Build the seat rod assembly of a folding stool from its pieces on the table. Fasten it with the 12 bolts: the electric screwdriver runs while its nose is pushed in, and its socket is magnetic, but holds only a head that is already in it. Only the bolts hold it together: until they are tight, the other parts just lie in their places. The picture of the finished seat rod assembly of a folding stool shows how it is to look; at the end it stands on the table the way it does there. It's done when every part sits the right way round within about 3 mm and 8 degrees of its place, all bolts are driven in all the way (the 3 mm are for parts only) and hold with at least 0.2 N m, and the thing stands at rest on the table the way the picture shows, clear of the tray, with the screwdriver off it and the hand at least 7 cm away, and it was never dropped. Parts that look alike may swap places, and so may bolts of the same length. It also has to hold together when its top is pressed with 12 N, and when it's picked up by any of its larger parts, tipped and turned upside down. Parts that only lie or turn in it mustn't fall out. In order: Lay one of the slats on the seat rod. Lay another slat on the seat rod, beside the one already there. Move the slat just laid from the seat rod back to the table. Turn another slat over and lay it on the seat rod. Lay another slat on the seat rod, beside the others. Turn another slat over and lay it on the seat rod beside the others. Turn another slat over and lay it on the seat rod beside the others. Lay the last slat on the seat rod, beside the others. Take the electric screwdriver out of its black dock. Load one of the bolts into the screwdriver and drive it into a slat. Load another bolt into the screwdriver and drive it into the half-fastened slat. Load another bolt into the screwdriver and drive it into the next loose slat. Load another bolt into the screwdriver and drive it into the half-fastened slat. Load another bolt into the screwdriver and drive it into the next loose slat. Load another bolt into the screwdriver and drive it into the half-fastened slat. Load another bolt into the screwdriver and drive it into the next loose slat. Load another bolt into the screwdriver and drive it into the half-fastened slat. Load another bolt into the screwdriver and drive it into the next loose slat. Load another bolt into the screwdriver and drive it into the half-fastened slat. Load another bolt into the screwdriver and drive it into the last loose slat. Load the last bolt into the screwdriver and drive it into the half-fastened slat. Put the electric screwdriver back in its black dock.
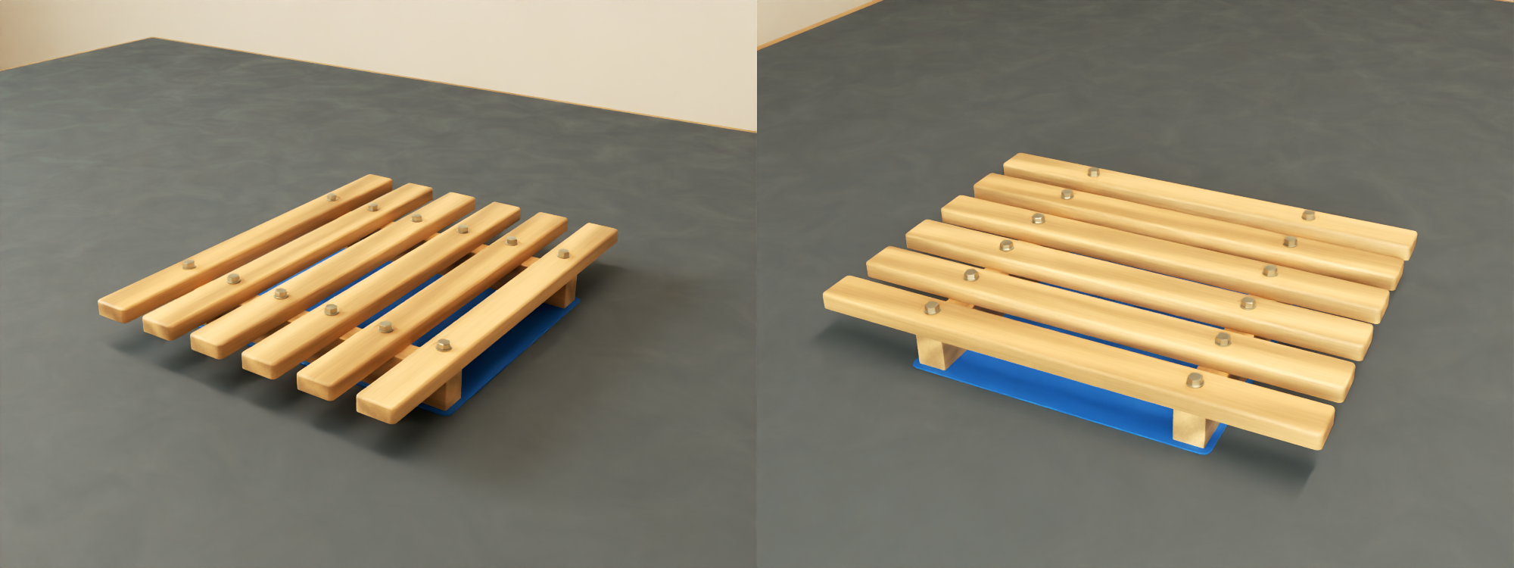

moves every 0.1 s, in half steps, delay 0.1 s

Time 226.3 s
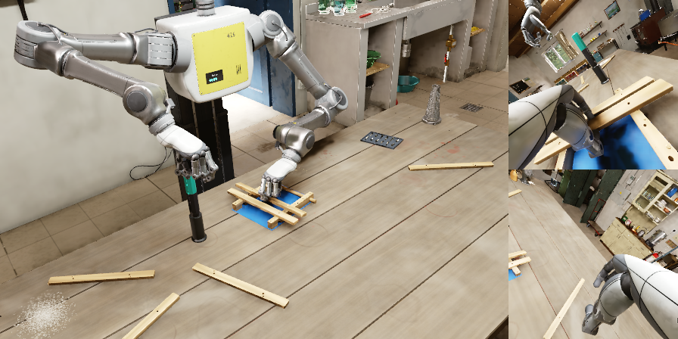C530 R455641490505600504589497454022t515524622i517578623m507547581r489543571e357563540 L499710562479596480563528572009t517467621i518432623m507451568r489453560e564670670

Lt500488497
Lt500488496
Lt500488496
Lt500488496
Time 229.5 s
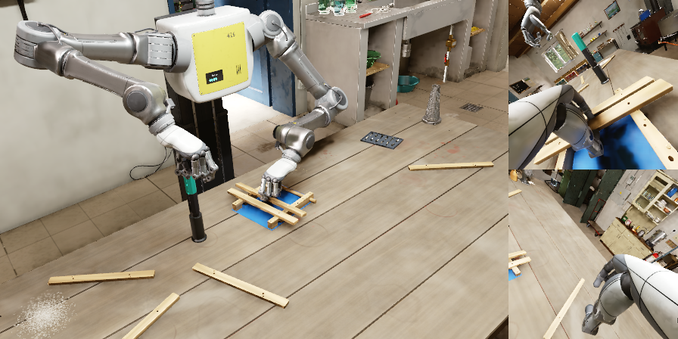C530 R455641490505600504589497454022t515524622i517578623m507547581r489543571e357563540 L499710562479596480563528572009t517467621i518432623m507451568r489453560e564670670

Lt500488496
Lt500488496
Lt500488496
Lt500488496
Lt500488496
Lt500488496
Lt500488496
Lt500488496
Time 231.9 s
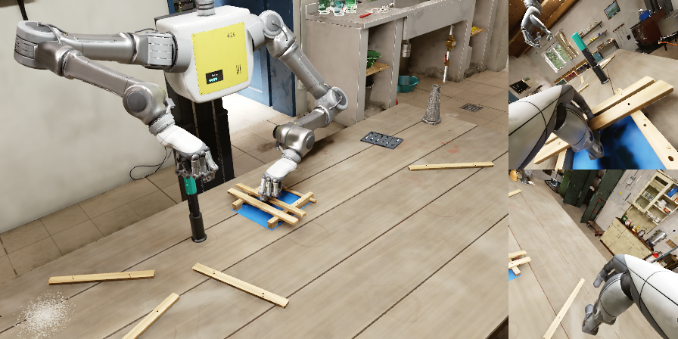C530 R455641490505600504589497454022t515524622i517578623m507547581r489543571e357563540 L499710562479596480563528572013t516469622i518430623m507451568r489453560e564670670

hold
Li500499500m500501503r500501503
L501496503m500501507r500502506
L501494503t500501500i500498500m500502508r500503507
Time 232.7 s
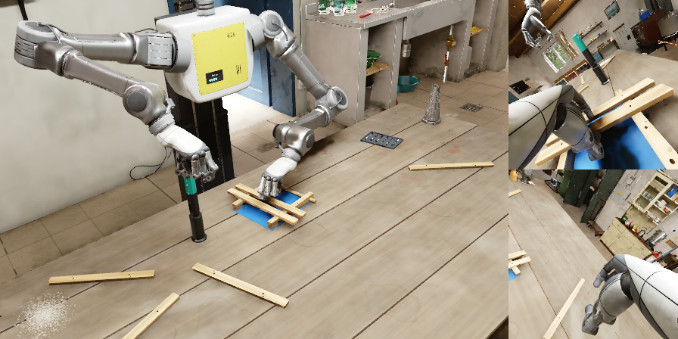C530 R455641490505600504589497454022t515524622i517578623m507547581r489543571e357563540 L499709562479596480563528572014t516471622i518427623m507454578r489457569e564670670

Lm500500501
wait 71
L501496503
L501490503
L500486500505500496500
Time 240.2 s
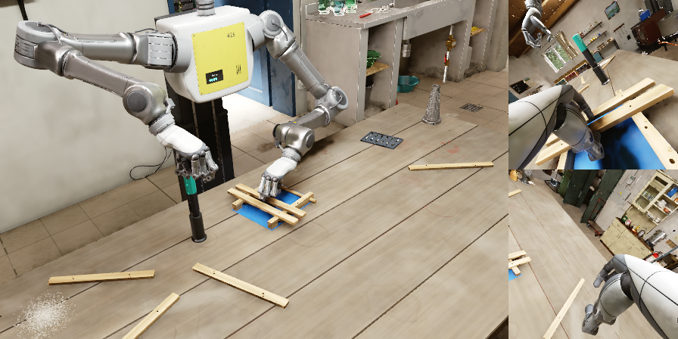C530 R455641490505600504589497454022t515524622i517578623m507547581r489543571e357563540 L499708562479596480563528572015t516471622i518427623m507453580r489457571e564670670

L499484497509500489500
L498486496515500484500t501498501i500503501
L497490498516502482500t501496501i500504501
L497494498516502482500i500505500
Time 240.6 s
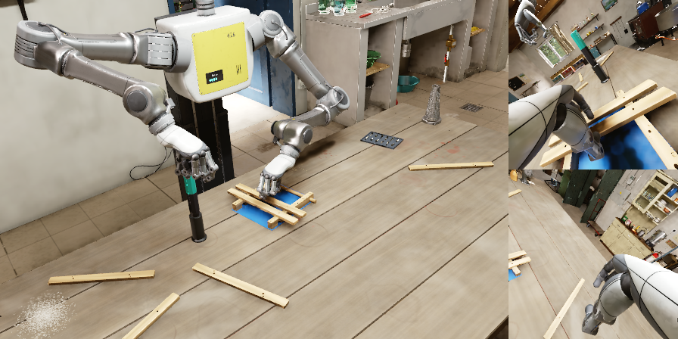C530 R455641490505600504589497454022t515524622i517578623m507547581r489543571e357563540 L499706562486598487565519574014t516471622i518427623m507453580r489457571e565668665

L497498501516502482500t501495500i500506500
L497500501514500485500t501495500i501506500
L500500500509500489500t501495500i501505500
L499502502506502494500t501495500i501506500
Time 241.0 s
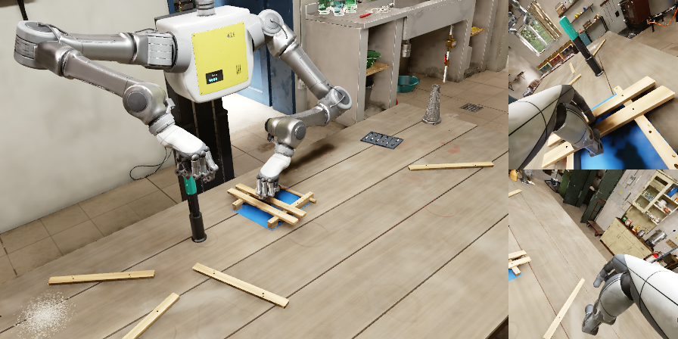C530 R455641490505600504589497454022t515524622i517578623m507547581r489543571e357563540 L499706561498600499567502574005t517465622i518434624m507453580r489457571e565664656

L499504502t501495500i500506500
L501504503500500500500t501495500i500506500
L501504503t501495500i501506499
L501506503t501495500
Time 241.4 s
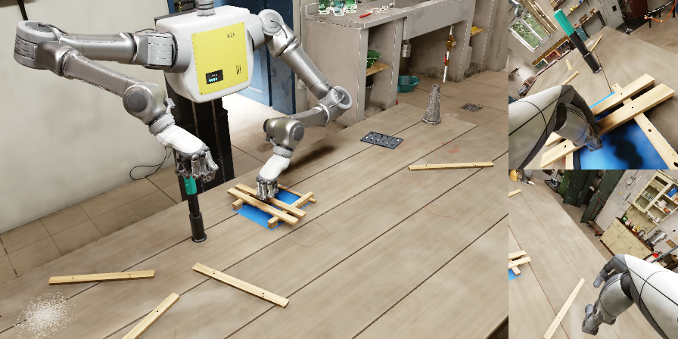C530 R455641490505600504589497454022t515524622i517578623m507547581r489543571e357563540 L499707561501600502567498574000t518459622i519441624m507453580r489457571e565664653

L502506501t500497499i500504498r500500499
L502506504t501492497i501508496m500500497r500500497
L503506507t501487494i502513493
Lt501487494m500500496r500500497
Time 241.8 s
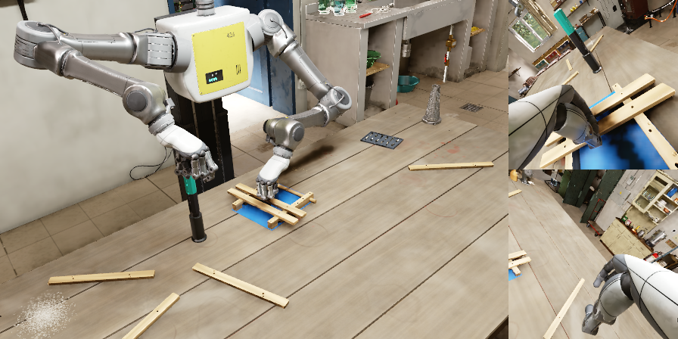C530 R455641490505600504589497454022t515524622i517578623m507547581r489543571e357563540 L499707561501600501567499574000t519456622i520444623m507453579r489456570e564664654

L498504506t501488495m500500497r500500497
L497502505t501488495m500500497r500500497
L496502502t501488495m500500497r500500497
L498502499t501488495m500500497r500499497
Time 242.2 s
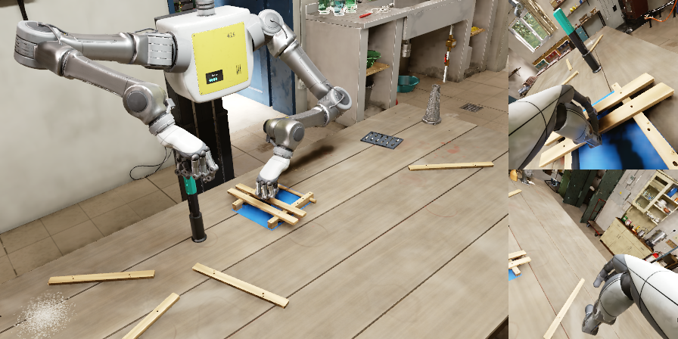C530 R455641490505600504589497454022t515524622i517578623m507547581r489543571e357563540 L499708562501600501567498574000t519455621i524446622m507453575r489456566e564664654

L502502501t501488495m500500497r500499497
Lt501488495m500500497r500499497
L502500504t501488495m500500497
L501498503t501488495m500499497r500499498
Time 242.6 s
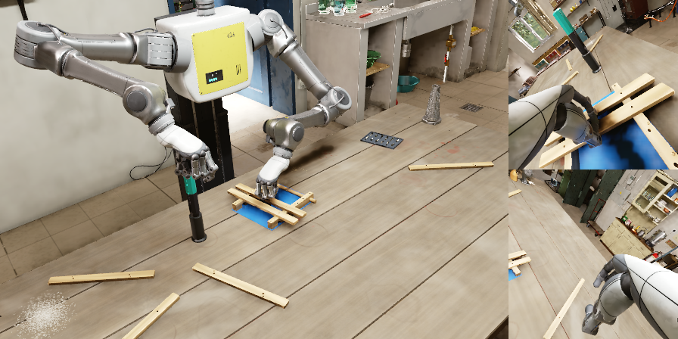C530 R455641490505600504589497454022t515524622i517578623m507547581r489543571e357563540 L499708561501600502567498574000t519455621i524446622m507453571r489455563e564664654

L501494503t501488495
L501490503t501488495m500499499r500499499
L501486503t501488495r500499499
L499488502t501488495
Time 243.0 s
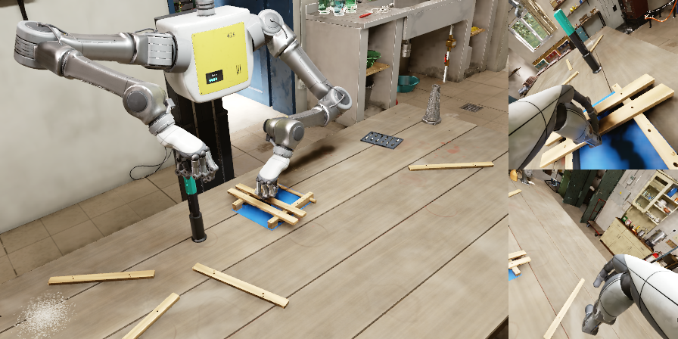C530 R455641490505600504589497454022t515524622i517578623m507547581r489543571e357563540 L499707561501600502567498574000t519455621i524445623m507452568r489454561e565664654

Lt501488495
Lt501488495
L501498503t501488495
Lt501488495
Lt501488495
Lt501488495
Lt501488495
Lt501488495i498512493
Lt501488495
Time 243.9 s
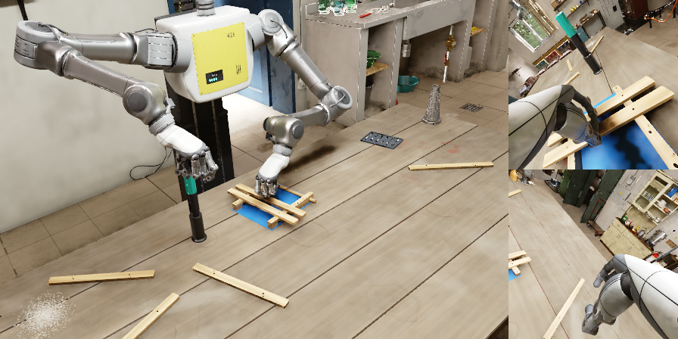C530 R455641490505600504589497454022t515524622i517578623m507547581r489543571e357563540 L499705561501600502567498574000t519455622i524445623m507452568r489454560e565663653

Lt501488495
Lt501488495
Lt501487495
Lt501487495
Lt501487494
Lt501487494
Lt501487494i501513492
Lt501487494
Lt501487494
Lt501487494
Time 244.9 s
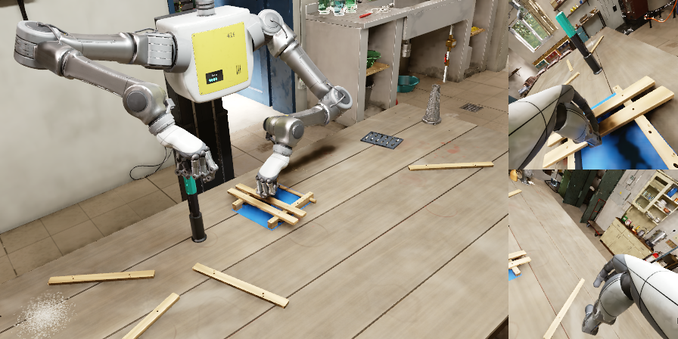C530 R455641490505600504589497454022t515524622i517578623m507547581r489543571e357563540 L499705561501600502567498574000t519455622i521445623m507452568r489454560e565663653

Lt501487494
Lt501487494
Lt501487494
Lt501487494
Lt501487494
Lt501487494
Lt501487494
Lt501487494
Lt501487494
Lt501487494
Lt501487494
Lt501487494
Lt501487494
Lt501487494
Lt501487494
Lt501487494
Lt501487494
Lt501487494
Lt501487494
Lt501487494
Lt501487494
Lt501487494
Lt501487494
Lt501487494
Lt501487494
Lt501487494
Lt501487494
Lt501487494
Lt501487494
Lt501487494
Lt501487494
Lt501487494
Lt501487494
Lt501487494
Lt501487494
Lt501487494
Lt501487494
Lt501487494
Lt501487494
Lt501487494
Lt501487494
Lt501487494
Lt501487494
Lt501487494
Lt501487494
Lt501487494
Lt501487494
Lt501487494
Lt501487494
Lt501487494
Lt501487494
Lt501487494
Lt501487495
Lt500493496i500507495m500500502r500501502
Lt498506499i499494499m500501506r500503506
Lt497515500i497484500m500501511r500502507
Lt498516501i498483501r500501506
Lr500500506
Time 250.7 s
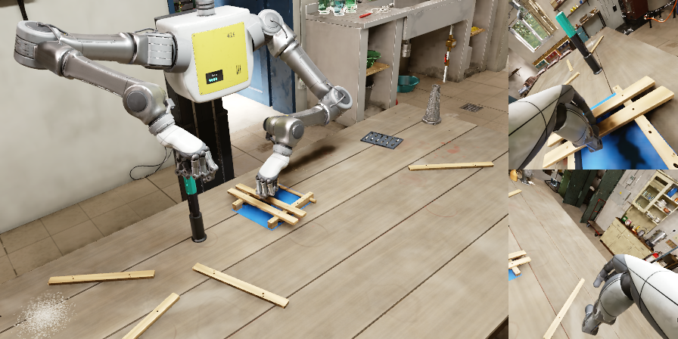C530 R455641490505600504589497454022t515524622i517578623m507547581r489543571e357563540 L499705561501600502567498574000t518460621i519439622m507453574r489456565e565663653

Lm500500502
hold
Lm500500501
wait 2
L501500503496500502500
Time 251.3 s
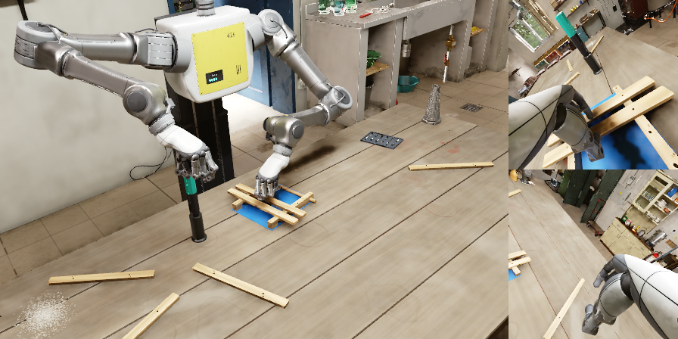C530 R455641490505600504589497454022t515524622i517578623m507547581r489543571e357563540 L499705561501600502567498574016t516472622i518427623m507453580r489456571e565663653

L501504506491500506500
L505508508484500514500
L506510509479500518500
L506512506479500518500
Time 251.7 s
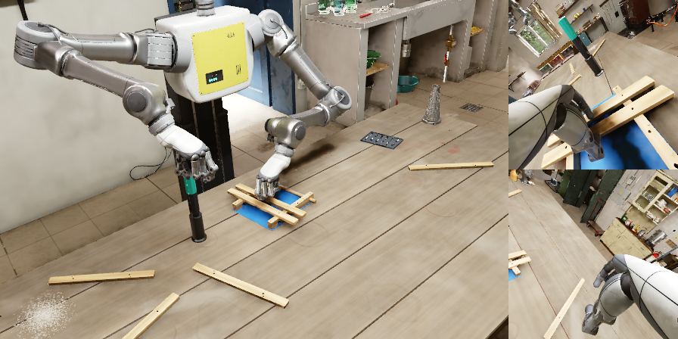C530 R455641490505600504589497454022t515524622i517578623m507547581r489543571e357563540 L499706562496600495567506574016t516472622i518427623m507453580r489456571e565665658

L502512504481498514500
L502512504489498510500
L501510503495500504500
L501506503
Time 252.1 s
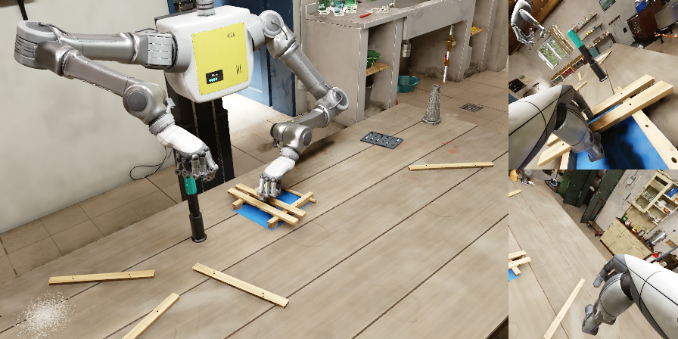C530 R455641490505600504589497454022t515524622i517578623m507547581r489543571e357563540 L499709562485597483565522573016t516472622i518427623m507453580r489456571e564669668

hold
hold
Lt500498500i500501500
Lt501495500i500505500
hold
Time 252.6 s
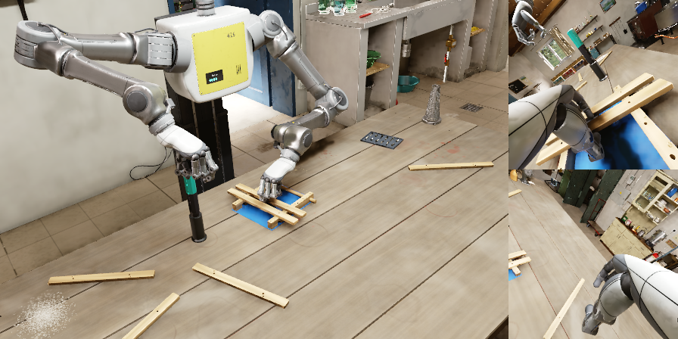C530 R455641490505600504589497454022t515524622i517578623m507547581r489543571e357563540 L500710562485597482565523572016t516472622i518427623m507453580r489456571e564669668

Lt501495500i501505500
Lt500498499i500501499
Lt500495498i501505498m500500498r500500499
Lt501491497i502509496m500500496r500500497
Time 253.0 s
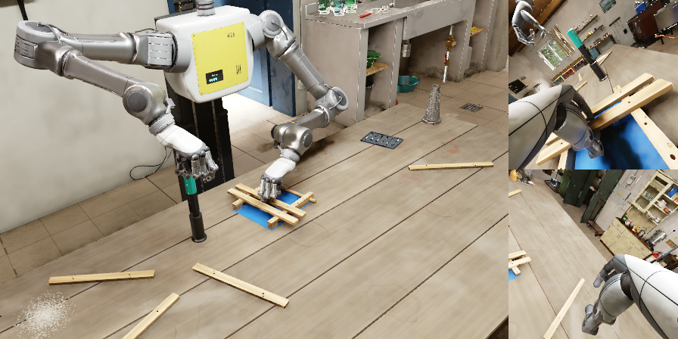C530 R455641490505600504589497454022t515524622i517578623m507547581r489543571e357563540 L500710562485597482565523572010t517468623i518430624m507453580r489456571e564669668

Lt501490497i502511496
Lt501490497m500500497r500500497
Lt501490498m500500497r500500497
Lt501491498m500500497r500500497
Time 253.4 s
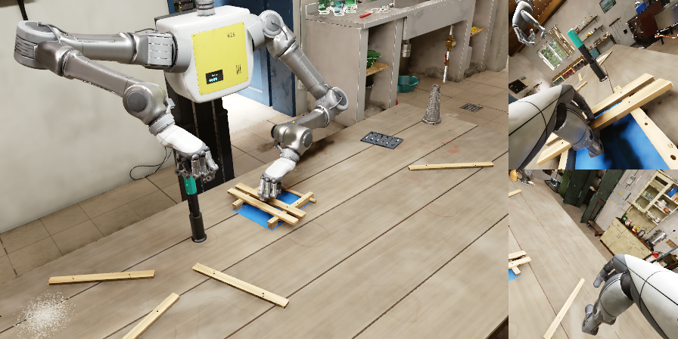C530 R455641490505600504589497454022t515524622i517578623m507547581r489543571e357563540 L500709562485597482565523572008t517466621i519432623m507453576r489456568e564669668

Lt500491498m500500497r500500497
Lt500490497m500500497r500499497
Lt501490497m500500497r500499497
Lt501490497m500500497r500499497
